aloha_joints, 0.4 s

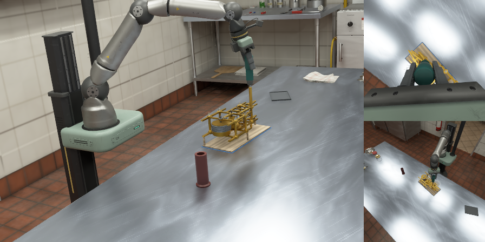R joints -30 33 -17 68 18 66 147, 642 248 1042, 20 20 -96, 70 -71 0, 35. Torso joints 430. Base. Camera 1365 -1414 1443, -51 80 -32, 85 51 -9
[-0.527, 0.576, -0.297, 1.188, 0.319, 1.161, 2.564, 0.31, 0.430, 0.000, 0.000, 0.000]

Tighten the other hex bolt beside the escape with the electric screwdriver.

[-0.531, 0.579, -0.299, 1.187, 0.314, 1.158, 2.568, 0.22, 0.430, 0.000, 0.000, 0.000]
